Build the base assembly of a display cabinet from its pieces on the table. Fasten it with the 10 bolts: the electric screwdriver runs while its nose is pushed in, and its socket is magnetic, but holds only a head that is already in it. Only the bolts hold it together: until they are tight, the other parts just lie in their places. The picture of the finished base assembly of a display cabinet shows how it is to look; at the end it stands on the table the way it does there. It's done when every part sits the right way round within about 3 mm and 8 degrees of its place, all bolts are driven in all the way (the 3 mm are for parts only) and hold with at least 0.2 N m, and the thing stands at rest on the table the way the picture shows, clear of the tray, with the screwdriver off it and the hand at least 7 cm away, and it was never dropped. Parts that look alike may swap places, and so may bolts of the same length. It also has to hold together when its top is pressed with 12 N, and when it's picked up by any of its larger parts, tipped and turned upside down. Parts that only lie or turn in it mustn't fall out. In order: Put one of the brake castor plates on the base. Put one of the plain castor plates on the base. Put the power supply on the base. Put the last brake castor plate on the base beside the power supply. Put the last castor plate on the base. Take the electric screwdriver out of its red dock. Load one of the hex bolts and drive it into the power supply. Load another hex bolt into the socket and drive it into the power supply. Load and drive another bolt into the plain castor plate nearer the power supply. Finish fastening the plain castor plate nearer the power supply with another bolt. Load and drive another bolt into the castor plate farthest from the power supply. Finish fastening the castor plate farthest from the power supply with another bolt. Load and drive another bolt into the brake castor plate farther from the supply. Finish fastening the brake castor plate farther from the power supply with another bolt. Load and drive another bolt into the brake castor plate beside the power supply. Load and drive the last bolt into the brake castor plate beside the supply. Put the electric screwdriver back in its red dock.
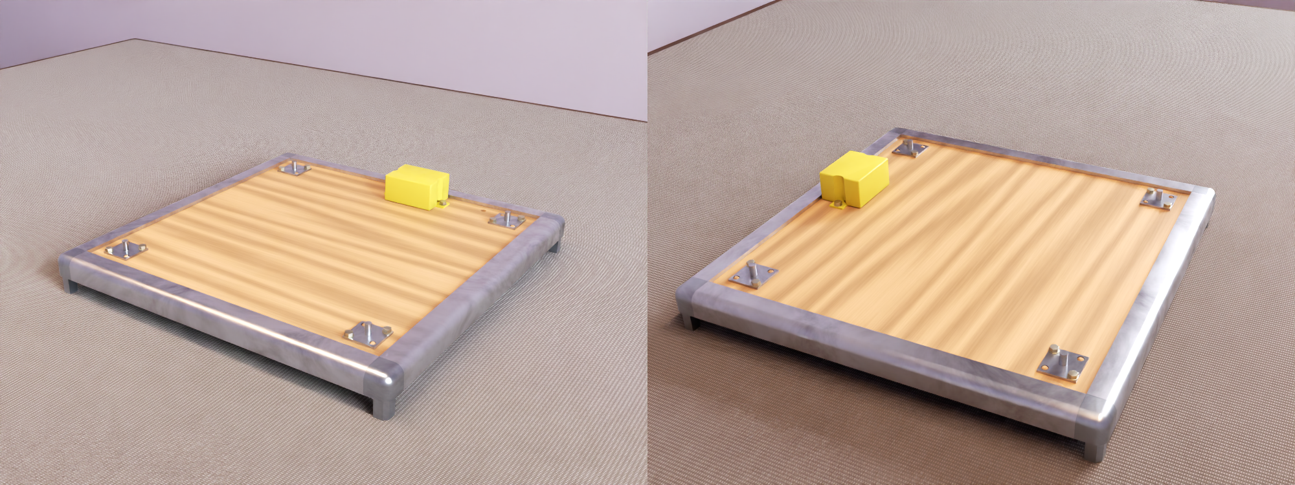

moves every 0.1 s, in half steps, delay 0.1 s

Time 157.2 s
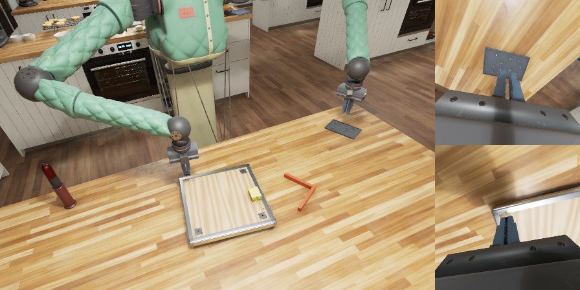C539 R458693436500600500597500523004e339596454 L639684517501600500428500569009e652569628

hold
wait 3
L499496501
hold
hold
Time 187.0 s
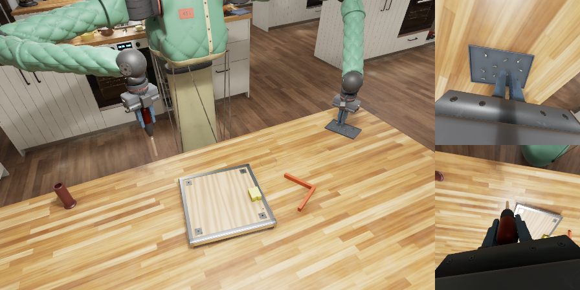C539 R436634441500600501567500575033e313570468 L640701522501600500433500574009e652573625

R605498529500448500500e598516420
R605498529500448500500
R604496528500448500500
R600500529500448500500e606514434
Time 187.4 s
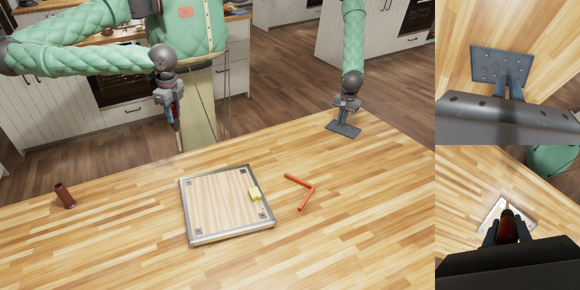C539 R459634447499600501534500594033e333574453 L640702523501600500433500574009e652571625

R600496529500448500500
R603494529500448500500
R607494531501448499500e621508448
R604494528500450497500
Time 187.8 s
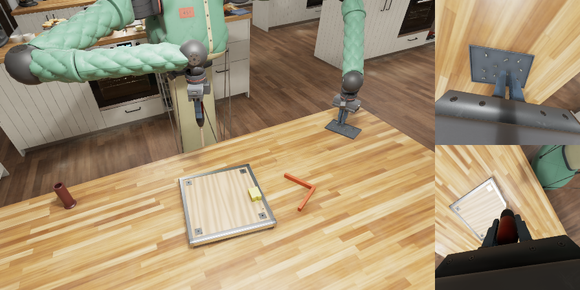C539 R481634453498600501496499600033e356575441 L640701522501600500433500574009e652572625

R604494528500448497500
R600494529500448500500
R601494531500448500500e624500470
R601494531499452499500 Le502506484
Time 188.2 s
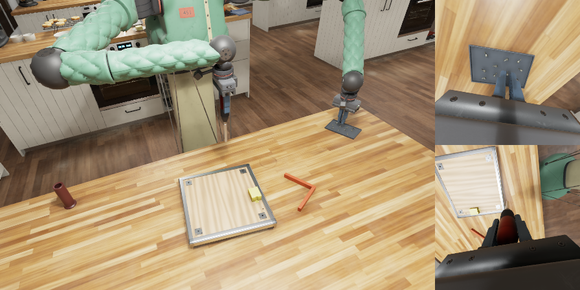C539 R504634459498600500458499591033e381575434 L640701522501600500433500574009e652572625

R600494529499456499500
R596492528500460500500
R597496529500466500500
R600496532500474497500
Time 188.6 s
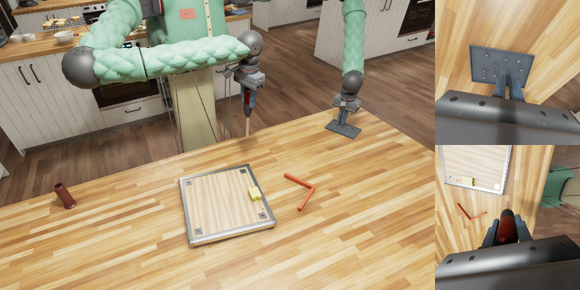C539 R526634465498600500434499575033e405575431 L640701522501600500433500574009e653572625

R598500530500480497500
R594506526500486500500
R573516519500492500500
R537526509
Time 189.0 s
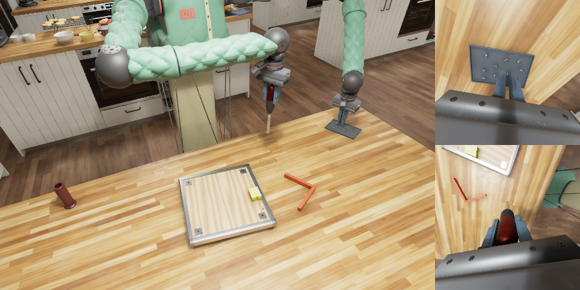C539 R545636470498600500426499567033e425577433 L640701522501600500433500574009e653572625

R508526503
R494510500499500499500
L496494501
hold
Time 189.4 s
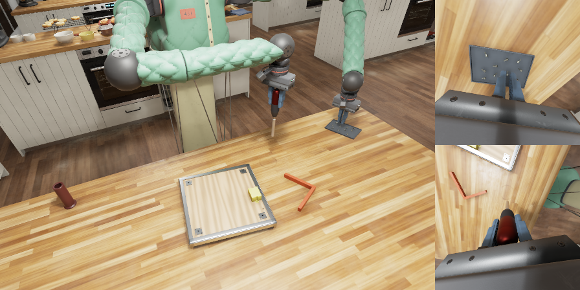C539 R547640470499600499425499566033e426579433 L639701522501600500433500574009e653572625

hold
hold
hold
R497496500
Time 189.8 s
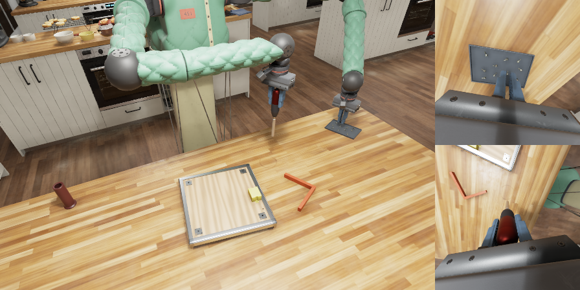C539 R547640470499600499425499566033e427579433 L640701523501600500433500574009e653572625

hold
hold
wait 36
L497502503
L497518503500502497500
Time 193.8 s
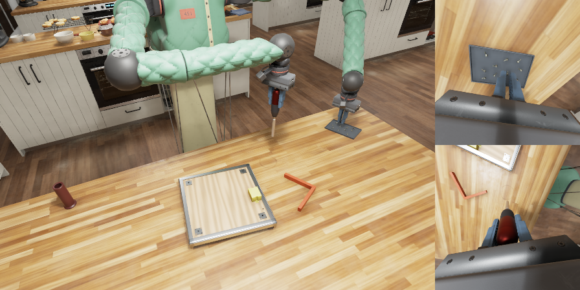C539 R547640470499600499425499566033e427579433 L640701522501600500433500574009e653572625

L496530501
L496532501501502499500
L496526501
L497512503
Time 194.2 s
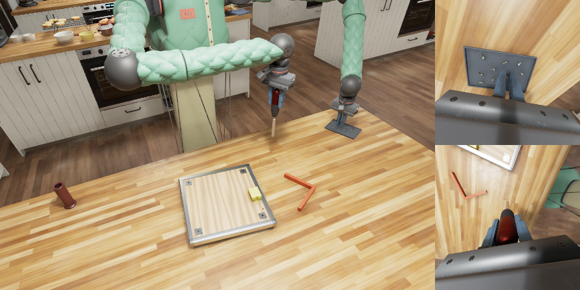C539 R547640470499600499425499566033e427579433 L639708523502600501434500575009e653574621

L499500501
hold
hold
hold
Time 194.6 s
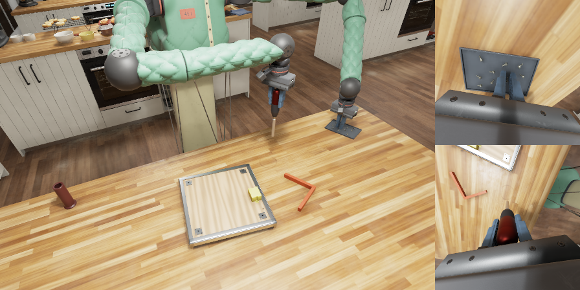C539 R547640470499600499425499566033e427579433 L639709523502600501434501575009e653575621

hold
hold
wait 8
L497498503
L496500504
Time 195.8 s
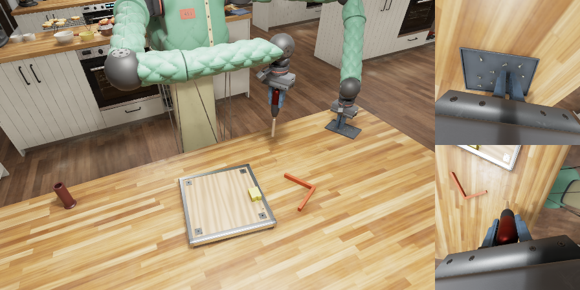C539 R547640470499600499425499566033e427579433 L639709523502600501434501575009e653575621

L497500506
L498502504
L497502503
L496502501
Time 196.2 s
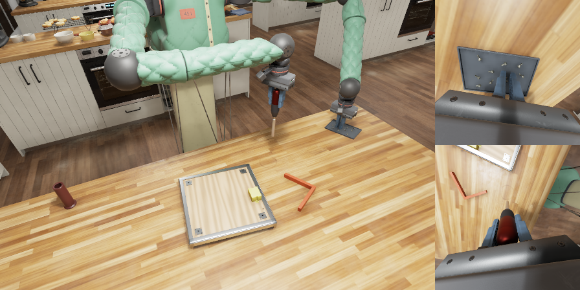C539 R547640470499600499425499566033e427579433 L639710523502600501434501575008e653575621

L497496500
hold
L499496501
L497496503
hold
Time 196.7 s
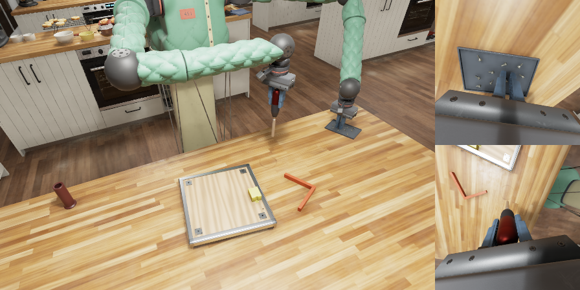C539 R547640470499600499425499566033e427579433 L639710523502600501434501575009e653575621

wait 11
L499496501500500500497
hold
hold
hold
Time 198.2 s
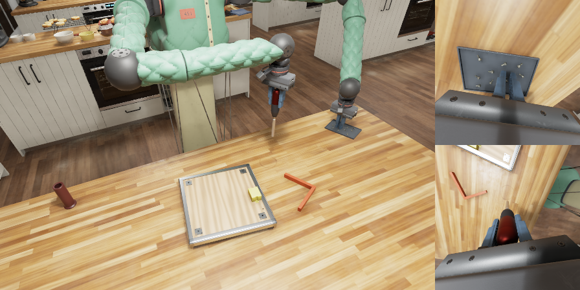C539 R547640470499600499425499566033e427579433 L639710523502600501434500575005e653575621

L496496501499500499497
hold
L497496503500500500500
hold
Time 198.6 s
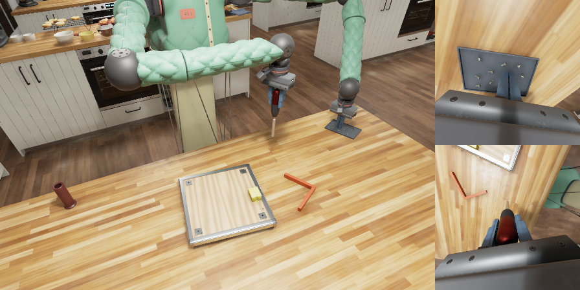C539 R547640470499600499425499566033e427579433 L639710523502600500434501575001e653575622

hold
hold
hold
hold
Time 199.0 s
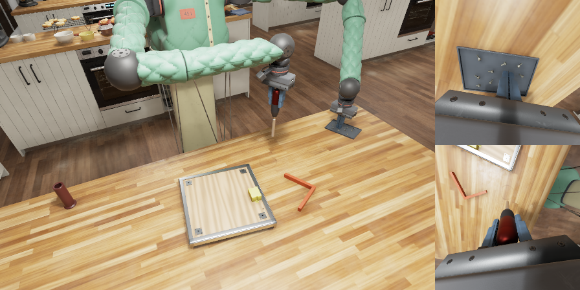C539 R547640470499600499425499566033e427579433 L639710523502600501434501575001e653575622

L497496500500500500514
L497498500500500500508
hold
hold
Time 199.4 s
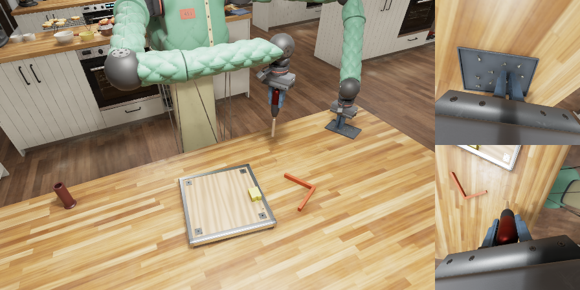C539 R547640470499600499425499566033e427579433 L639710523502600501434501575015e653575621

hold
hold
L499496501
hold
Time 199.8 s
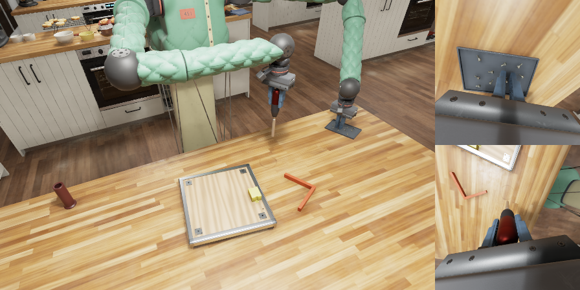C539 R547640470499600499425499566033e427579433 L639710523502600501434501575009e653575622

L499492501
L499478501
L499462501
L496456501
L496458501
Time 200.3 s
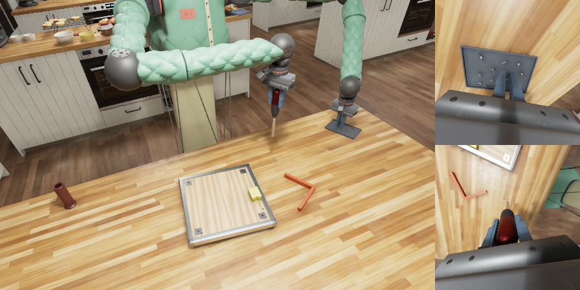C539 R547640470499600499425499566033e427579433 L639705523502600501434501575009e652573625

L496476501
hold
hold
hold
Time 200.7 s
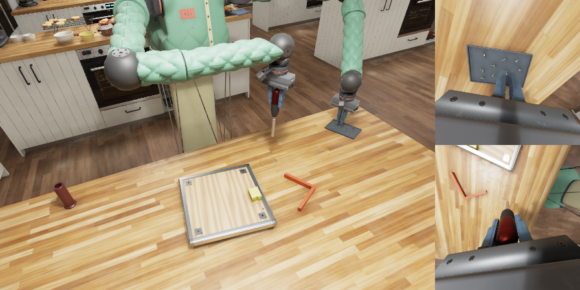C539 R547640470499600499425499566033e427579433 L639701523502600501434501575009e652572626

L499496501
hold
hold
hold
hold
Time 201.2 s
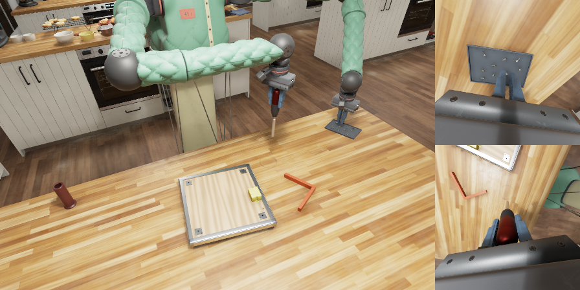C539 R547640470499600499425499566033e427579433 L639701523502600501434501575009e652572626

hold
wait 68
L497504503
L497520503500502500500
L497534503
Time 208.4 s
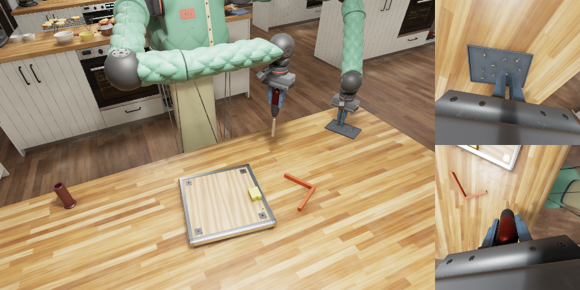C539 R547640470499600499425499566033e427579433 L639703523502600501434501575009e652573625

L499534501500502500500
L499524501
L496510501
hold
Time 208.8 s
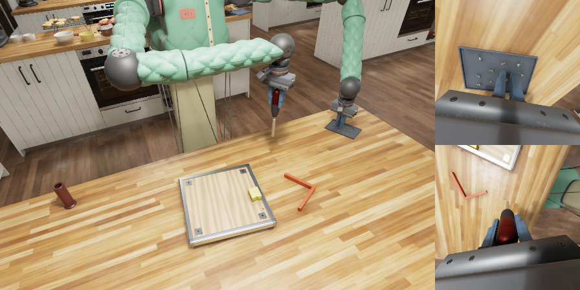C539 R547640470499600499425499566033e427579433 L639710523501600501435500576009e652575622

hold
hold
hold
hold
